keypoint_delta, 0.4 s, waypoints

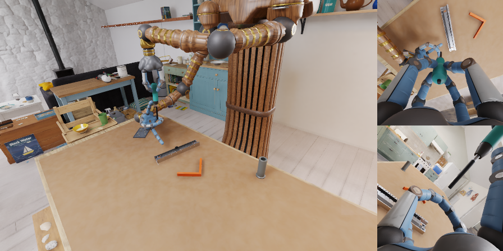R -233 542 1012, 62 -18 -76, -77 0 -63, 0, tips 0 -7 163, 140 0 162, -1 8 163, -140 0 162. L -218 313 1014, -2 100 -1, 87 1 -49, 29, tips 0 25 178, 26 4 179, 6 -24 178, -22 -4 177. Base. Camera 737, -4 49 87, 100 7 0

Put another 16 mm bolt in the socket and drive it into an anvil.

R500500500t500500500i500500500m500499499 L499499495481500500519501500t497468479i462495476m490544466r538506472 B500500500
